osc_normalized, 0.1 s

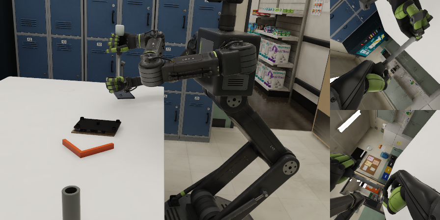R 438 -156 165, -28 92 28, 96 29 0, 0, tips 18 41 106, 19 54 108, 7 45 65, -10 43 58, -21 41 53. L 503 -136 314, 92 38 -5, -37 92 15, 0, tips 35 -65 102, 20 -38 68, 5 -37 68, -9 -32 65, -21 -30 63. Base. Camera 553 1269 507, -22 -92 -31, -98 21 7

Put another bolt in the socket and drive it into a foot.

[0.000, 0.000, 0.000, 0.000, 0.000, 0.000, 1.00, 0.000, 0.000, 0.000, 0.000, 0.000, 0.000, 0.000, 0.000, 0.000, 0.000, 0.000, 0.000, 0.000, 0.000, 0.000, 0.000, 0.000, 0.000, 0.000, 0.000, 0.000, 1.00, 0.000, 0.000, 0.000, 0.000, 0.000, 0.000, 0.000, 0.000, 0.000, 0.000, 0.000, 0.000, 0.008, -0.005, 0.000, 0.000, 0.000, 0.000]
